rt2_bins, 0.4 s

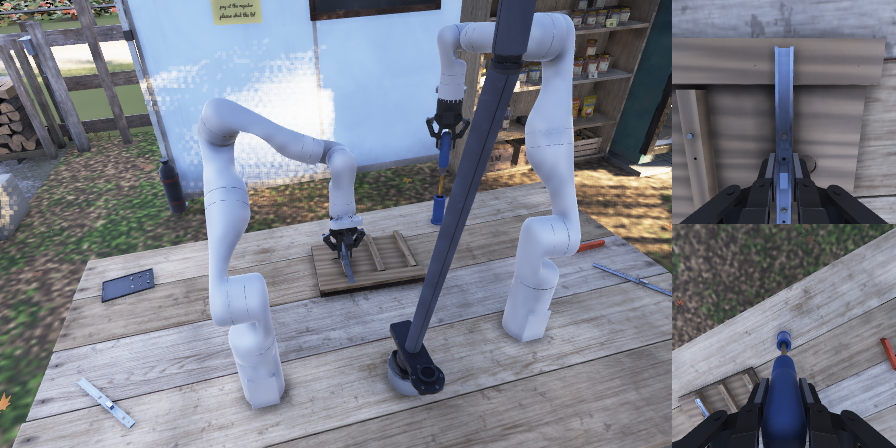R 568 -338 1061, 0 0 -100, -46 -89 0, 32. L 423 42 818, 0 0 -100, 7 100 0, 15. Camera -545 268 1596, 81 -17 -56, -24 -97 -5

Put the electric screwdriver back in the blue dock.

0 128 127 111 128 128 128 189 128 128 128 128 128 128 140
